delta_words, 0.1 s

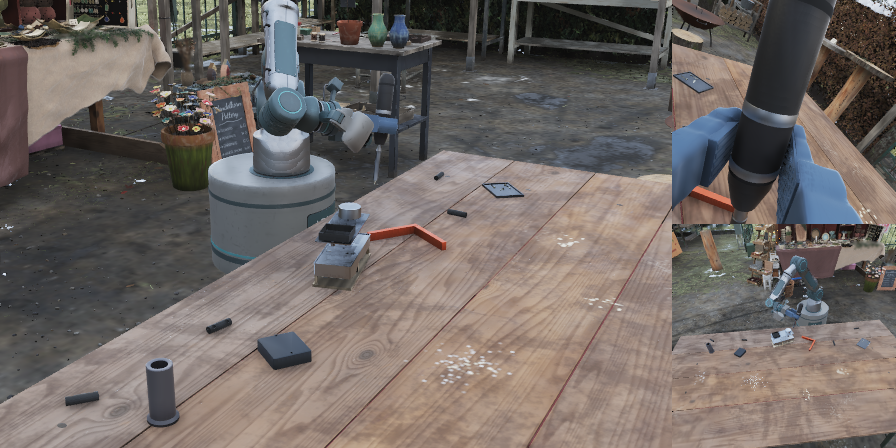R 117 411 1717, 88 21 42, 45 -19 -87, 30. Base. Camera 703, 0 34 94, 100 -1 0

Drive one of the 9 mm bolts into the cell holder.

R left 26 up 2 near 47 tipaway 4 cw 7 tipright 2 close 30
